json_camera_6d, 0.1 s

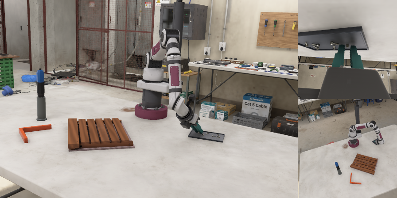R 221 140 1378, 47 51 72, -76 -19 63, 11. Camera 468, 5 -97 -24
{"arm": {"position": [0.221, 0.140, 1.378], "rotation": [-0.455, 0.840, -0.295, -0.756, -0.189, 0.627], "gripper": 0.011}}

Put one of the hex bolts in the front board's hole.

{"arm": {"position": [0.220, 0.143, 1.379], "rotation": [-0.456, 0.839, -0.297, -0.755, -0.188, 0.628], "gripper": 0.011}}
